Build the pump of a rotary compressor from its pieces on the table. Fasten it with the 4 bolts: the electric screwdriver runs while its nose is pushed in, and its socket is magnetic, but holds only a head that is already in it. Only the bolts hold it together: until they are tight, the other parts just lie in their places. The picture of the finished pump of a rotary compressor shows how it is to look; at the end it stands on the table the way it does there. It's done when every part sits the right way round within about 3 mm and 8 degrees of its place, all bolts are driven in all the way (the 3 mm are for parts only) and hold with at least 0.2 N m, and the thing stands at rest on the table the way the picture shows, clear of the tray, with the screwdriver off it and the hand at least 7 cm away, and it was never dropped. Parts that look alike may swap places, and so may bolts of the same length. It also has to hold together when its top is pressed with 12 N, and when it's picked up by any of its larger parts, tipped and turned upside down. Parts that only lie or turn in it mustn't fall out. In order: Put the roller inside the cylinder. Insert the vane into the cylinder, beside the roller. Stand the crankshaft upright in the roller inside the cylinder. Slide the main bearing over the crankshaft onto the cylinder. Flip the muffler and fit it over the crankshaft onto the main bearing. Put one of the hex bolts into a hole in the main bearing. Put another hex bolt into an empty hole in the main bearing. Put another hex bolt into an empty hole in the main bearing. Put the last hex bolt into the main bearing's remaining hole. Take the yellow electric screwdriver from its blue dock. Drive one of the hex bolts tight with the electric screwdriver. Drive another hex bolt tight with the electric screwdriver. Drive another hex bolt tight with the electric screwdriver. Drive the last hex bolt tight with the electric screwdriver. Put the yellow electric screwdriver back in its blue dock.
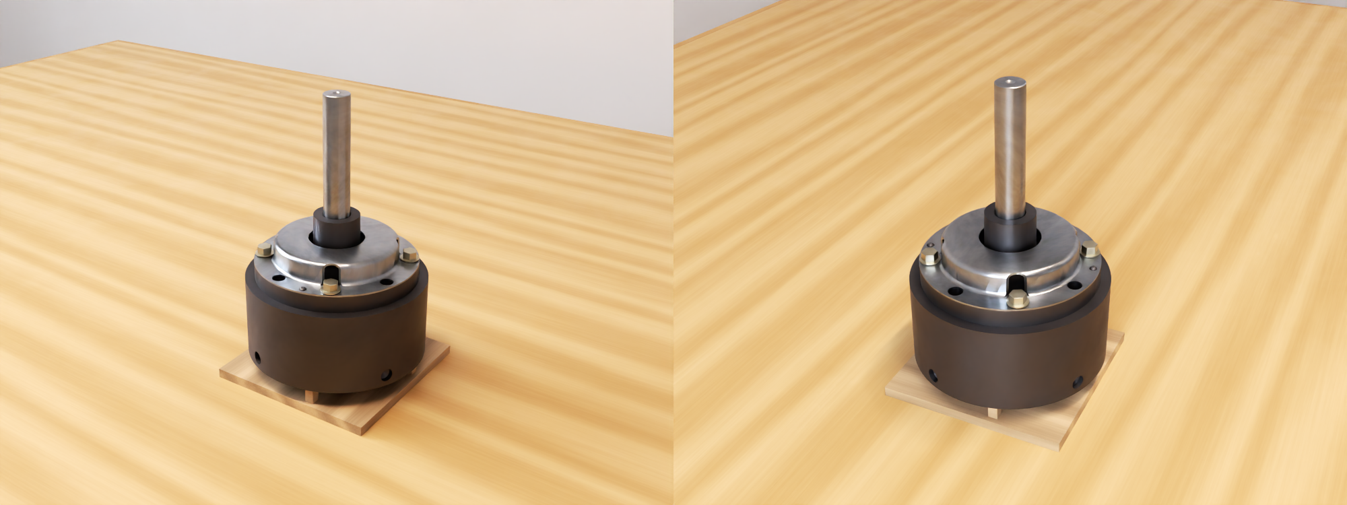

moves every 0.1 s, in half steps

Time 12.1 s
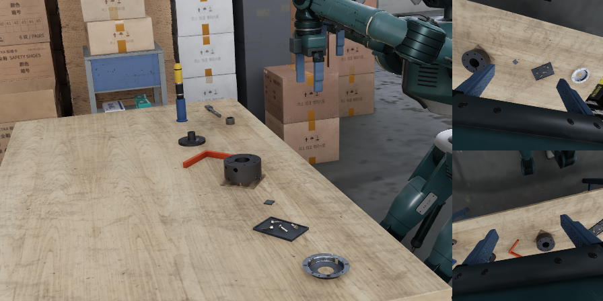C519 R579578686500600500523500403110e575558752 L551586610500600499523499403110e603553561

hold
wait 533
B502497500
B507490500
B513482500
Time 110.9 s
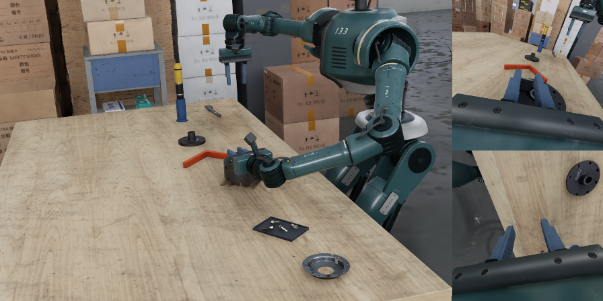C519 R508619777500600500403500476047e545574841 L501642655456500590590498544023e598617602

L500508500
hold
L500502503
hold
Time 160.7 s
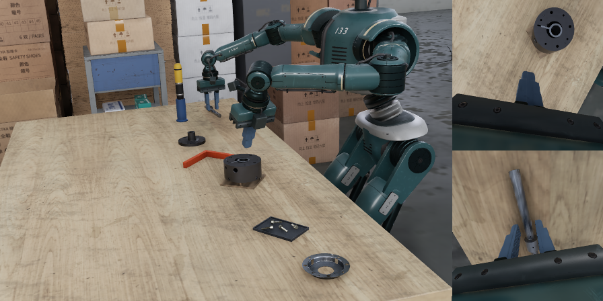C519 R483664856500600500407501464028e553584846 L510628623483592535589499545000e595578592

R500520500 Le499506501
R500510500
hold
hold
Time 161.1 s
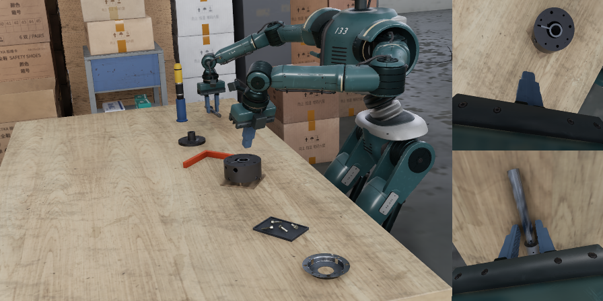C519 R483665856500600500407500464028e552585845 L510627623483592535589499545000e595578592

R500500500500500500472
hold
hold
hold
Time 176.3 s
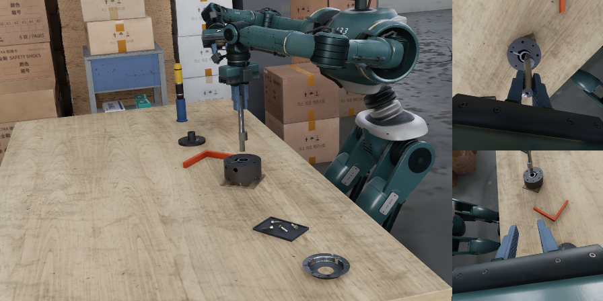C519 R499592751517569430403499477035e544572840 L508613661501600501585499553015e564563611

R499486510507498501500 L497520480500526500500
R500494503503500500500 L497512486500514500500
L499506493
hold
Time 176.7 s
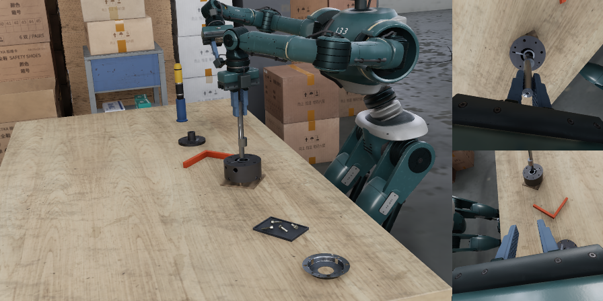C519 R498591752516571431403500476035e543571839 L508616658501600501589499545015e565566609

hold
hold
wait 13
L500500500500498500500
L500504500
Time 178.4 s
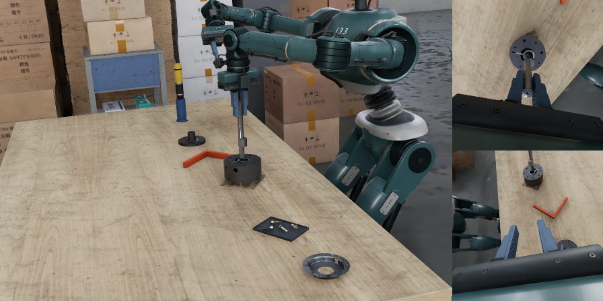C519 R498591752517571431403500476035e543571839 L508616658501600501589499546015e565566609

L500508500500496500500
L501510501
L500510503
L500510503
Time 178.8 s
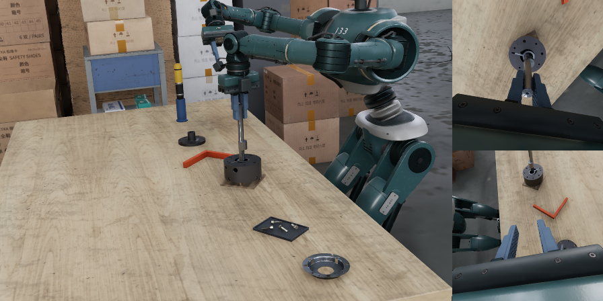C519 R498591752517571431403500476035e543571839 L508619658501600501588499547015e565567609

L500510500
L501510499
L503510500
L501508501
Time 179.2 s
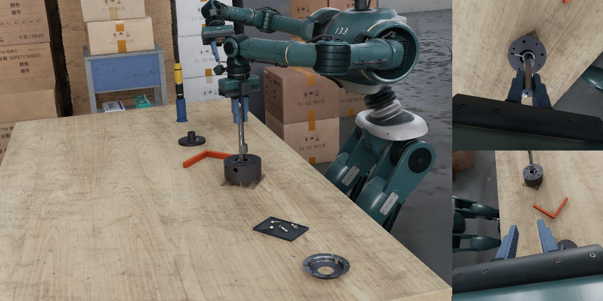C519 R498591752517571431403500476035e543571839 L508621658501600501588499547015e565568609

L501508501
L500510500
L501512499
L501510499
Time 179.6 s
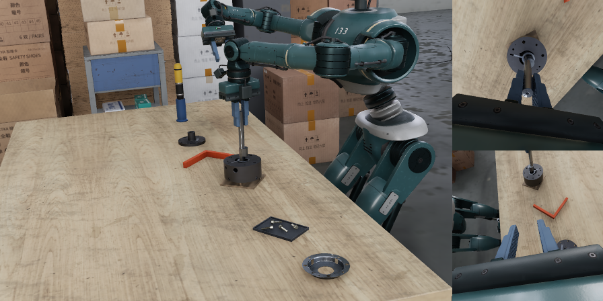C519 R498591752517571431403500476035e543571839 L508624658501600501588499547015e565569609

L501510499
L500508497
L500508500
L500506500
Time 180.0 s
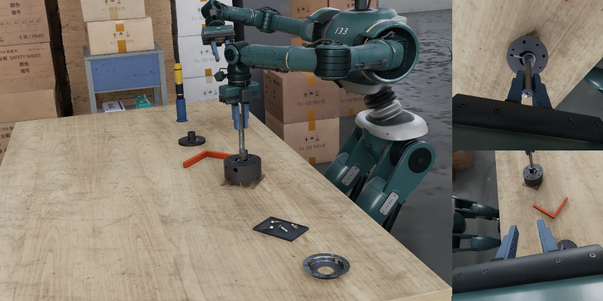C519 R498591752517571431403500476035e543571839 L508626658500600501588499547015e565570608

L499506501
L499504499
L500502500
hold
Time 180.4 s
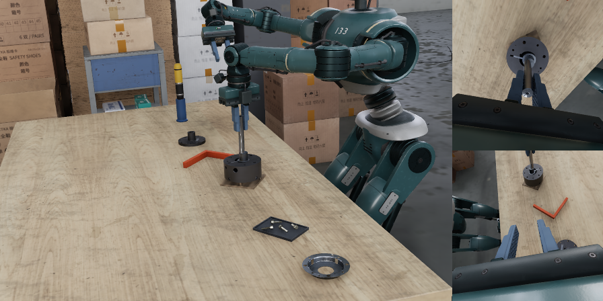C519 R498591752517571431403500476035e543571839 L508627658501600501588499547015e565571609

L501500501e499492501
hold
L500500503
L500500503
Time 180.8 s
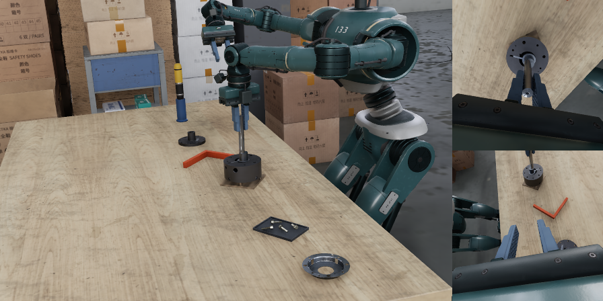C519 R498591752517571431403500476035e543570839 L508627658501600501588499547015e565570609

L500502503
L499502501
hold
hold
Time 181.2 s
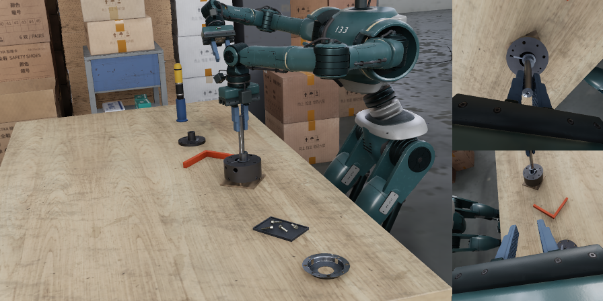C519 R499591752517571431403500476035e543570839 L508627658501600501588499547015e565570609

L500504500
hold
L503500500
L500502500500498500500
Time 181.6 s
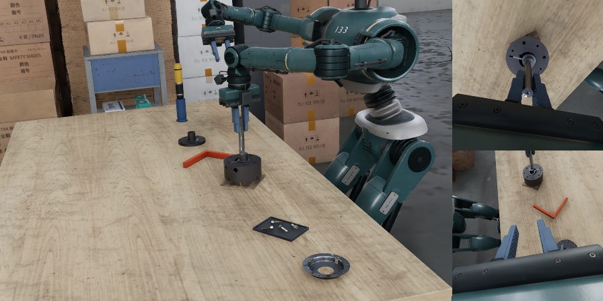C519 R498591752517571431403500476035e543570839 L508628658500600501588499547015e565570609

L500504500500496500500
L500506500500494500500
L500508500500492500500
L500508500500488500500
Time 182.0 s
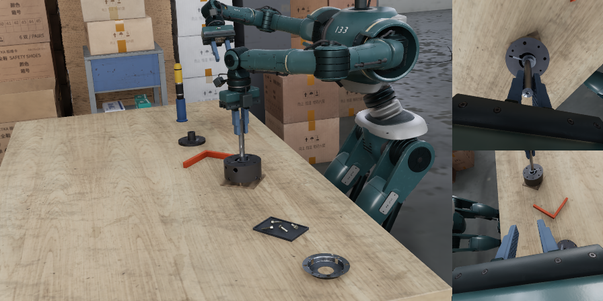C519 R498591752517571431403500476035e543570839 L508630658501600501586499552015e565571609

L500508500500488500500
L500508500500490500500
L500508500500492500500
L500506500500492500500
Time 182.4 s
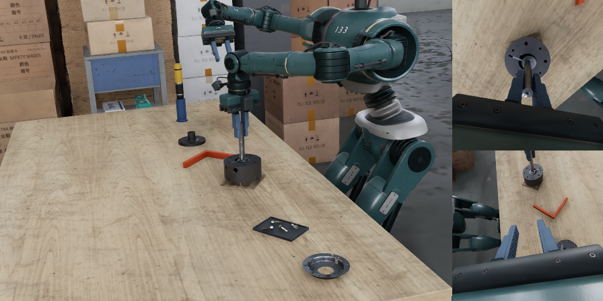C519 R498591752517571431403500476035e543570839 L508632658501600501581499558015e565572609

L500504500
L499502499
L499502499
hold
hold
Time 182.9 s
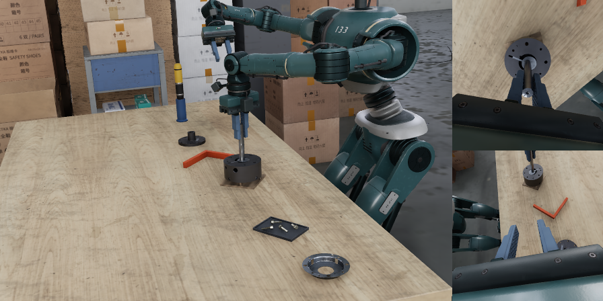C519 R499591752517571431403500476035e543570839 L508633658501600501581499559015e565572609

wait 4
L500502500500500500515
hold
L500502500
hold
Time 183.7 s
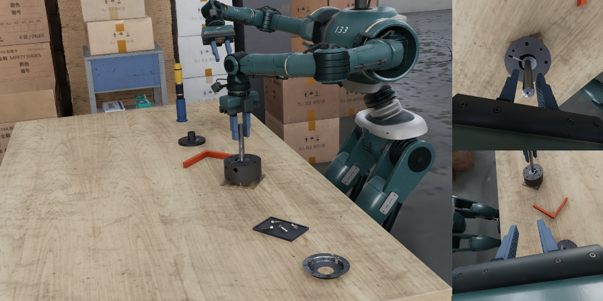C519 R498591752517571431403500476035e543570839 L508633658501600501581499559030e565572609

hold
hold
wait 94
R494508503501496504500 L500494500
R487520504506490511504 L500486503
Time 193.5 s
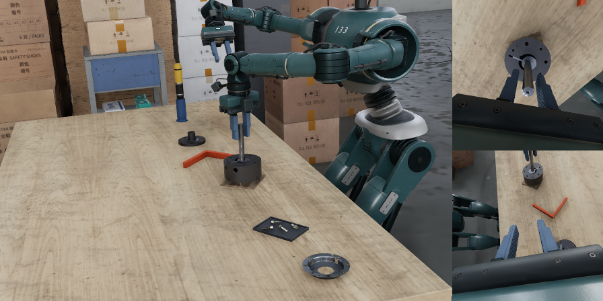C519 R498592752516572432403498474035e543570839 L508632658501600501581499559030e565572609

R477540506513482518500 L501468501
R469558506517474526500 L501452499
R459576507521464533500 L509442492
R450586507525458537500e463502466 L517440483
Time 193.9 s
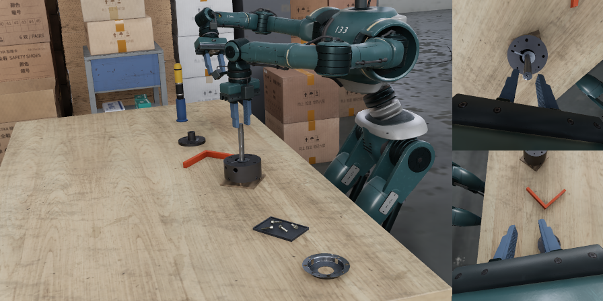C519 R490606753514583446414484453039e538571835 L509622657500600501581499559030e566568608

R446590508527454535500 L535452468e537478475
R446588511530452533505 L554468455
R446590514530452530500 L568480444
R448592515530450527500 L577492438
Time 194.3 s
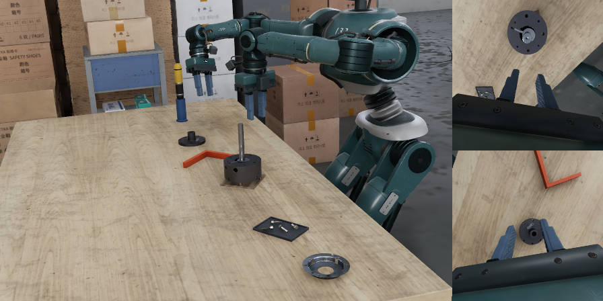C519 R479625756509595469441480422044e529573826 L521615647500600501581499559030e577566600

R446592514531448526500 L582500435
R448588510532448521500 L582508435
R453578510530452516500 L572514442
R460566508525458511500e473510450 L560518452
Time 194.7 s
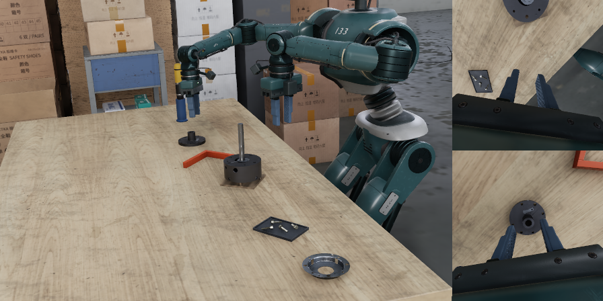C519 R468643758503600493476493403044e522577815 L537617634500600501581499559030e597569591

R470548507520470509500 L545516466
R483530503511482506500 L528510477
R493514501506492503500 L513506490499500499500
R497504500
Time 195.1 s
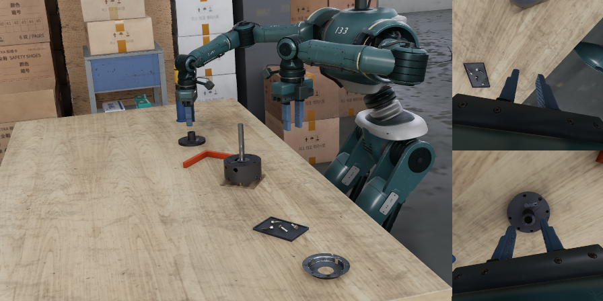C519 R465649759500600501489501401044e519579809 L543619630501600501581499559030e606571589

L500500500
R500500500500500500500
hold
L500500500
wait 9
R500504500
R499512499500500500497
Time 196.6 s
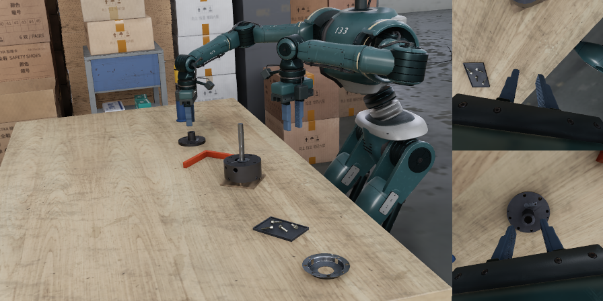C519 R465649759500600501488501401044e519579809 L543619630501600501581499559030e606571590

R500522500500500500507
R500530500500500500505
R500534500
R500532500
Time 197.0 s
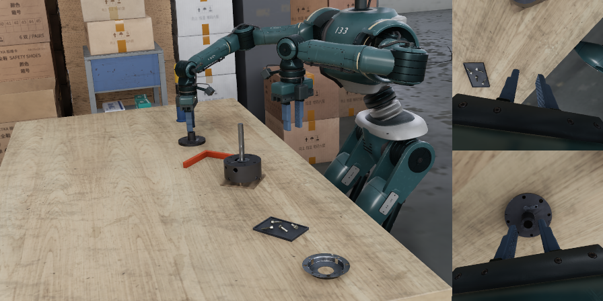C519 R465655759500600501488501401037e518581808 L543619630501600501581499559030e606571590

R500524500
R500514500
R499506501
hold
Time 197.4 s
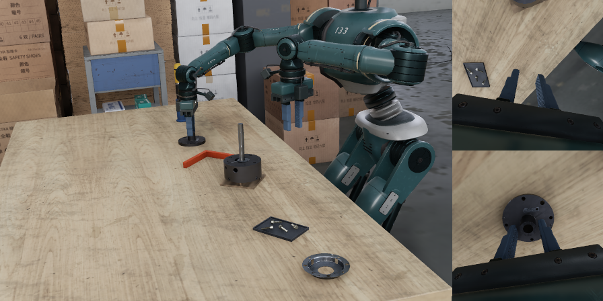C519 R465658759500600501489501401037e518583807 L543619630501600501581499559030e606571590

R500500500
R500500500500500500475
hold
hold
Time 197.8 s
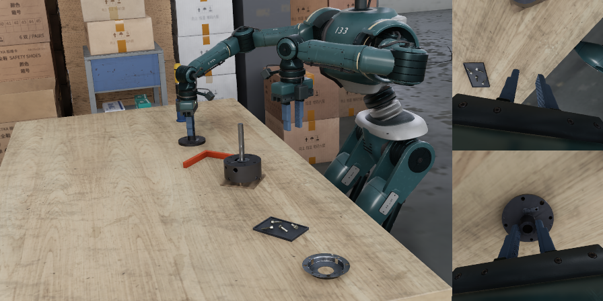C519 R465659759500600500489501401028e518583807 L543619630501600501581499559030e606571590

hold
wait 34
R499496501
R499492501
R500482500
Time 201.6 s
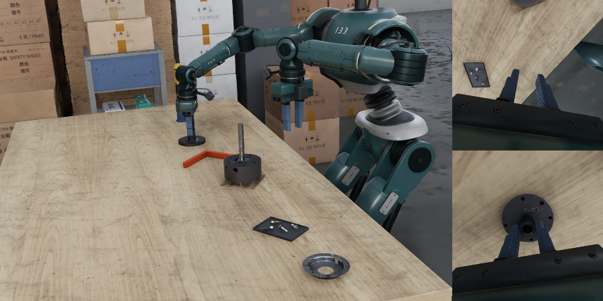C519 R465659759501600501489501401028e518583807 L542619630501600501581499559030e606571590

R500470497
R501458496499504501500
R506456494499510501500
R510458490500522500500
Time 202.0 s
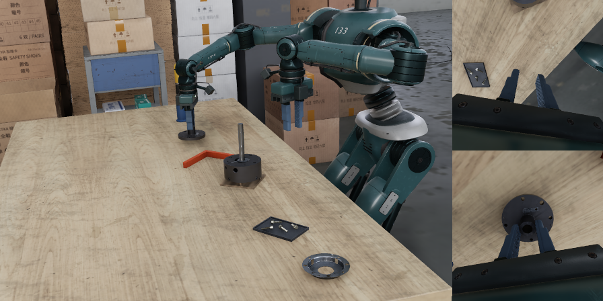C519 R465652758500600500485500401028e519580809 L542619630501600501581499559030e606571590

R513464487500534500500
R516468485500544500500
R520468483500550500500
R523470483500552500500
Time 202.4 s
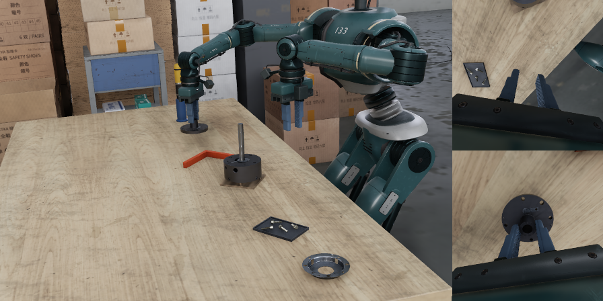C519 R469645755500600501456501410028e519577809 L542619630501600501581499559030e606571590

R523472483500554500500
R521470482500554500500e501480501
R521470482500554500500
R521470485500554500500
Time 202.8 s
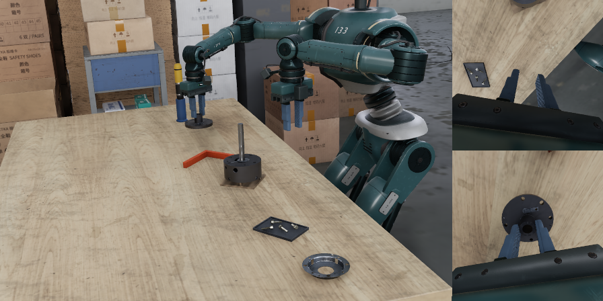C519 R473640752500600501424501435028e519574810 L542619630501600501581499559030e606571590

R523472486500556500500
R524472487500554500500
R526470486500554500500
R526468483499554501500
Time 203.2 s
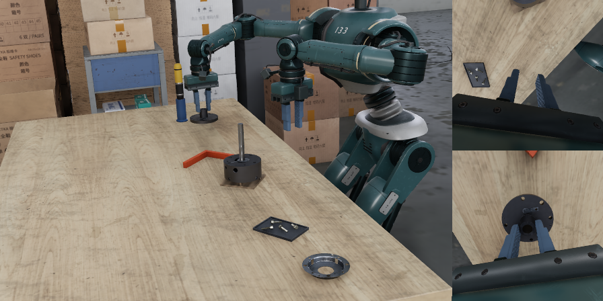C519 R478634749501600501405501470028e520571811 L542619630501600501581499559030e606571590

R524468482500556500500
R521468482500556500500e500478494
R521470479500554500500
R523470480500554500500
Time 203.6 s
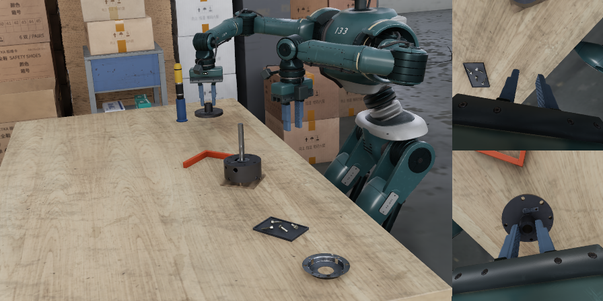C519 R483628745500600500401500511028e520568810 L543619630501600501581499559030e606571590

R526472480500554500500
R523472480500554500500
R521474482500554500500
R520472483500554500500
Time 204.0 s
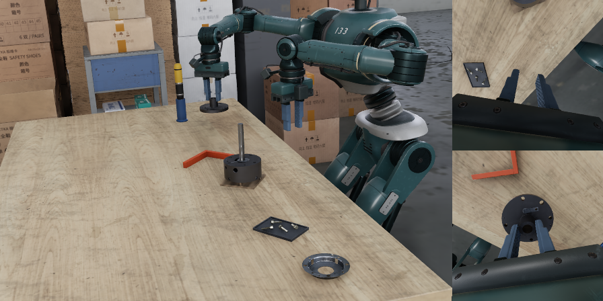C519 R488623741501600500413500549028e520565809 L542619630501600501581499559030e606571590

R521470485500554500500
R521468485500554500500e503476494
R523470486500554500500
R523470483500556500500
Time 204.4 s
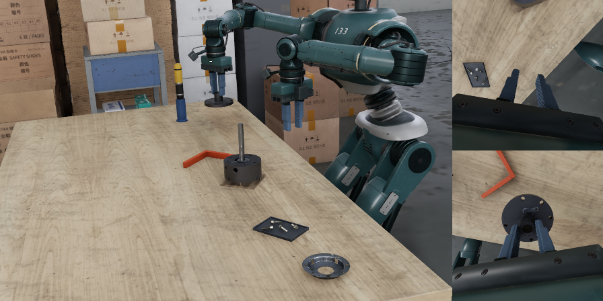C519 R492618738500600500439500579028e520561807 L543619630501600501581499559030e606572590

R523470483500554500500
R521472485500550500500
R518474485500544500500
R516480487500534500500
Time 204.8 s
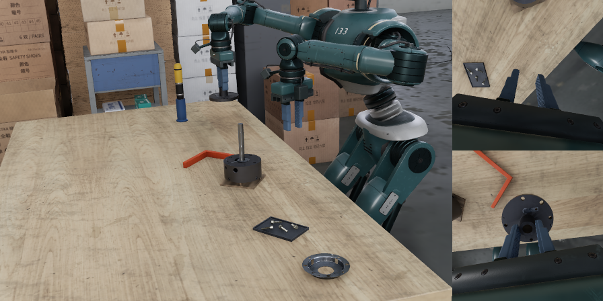C519 R497612734501600500472500596028e520557806 L542619630501600501581499559030e606572590

R510486490500522500500
R506492494500512500500
R501494499
hold
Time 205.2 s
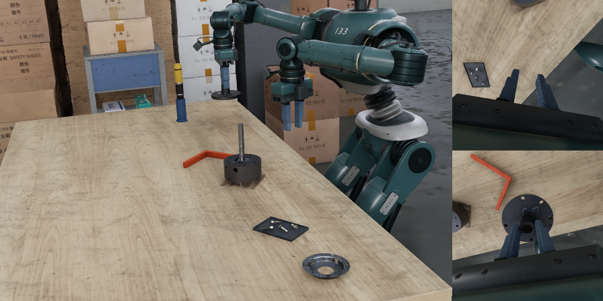C519 R498611733500600500483500599028e520556805 L542619630501600501581499559030e606572590

hold
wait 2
B500501500
B500504500
B500509500
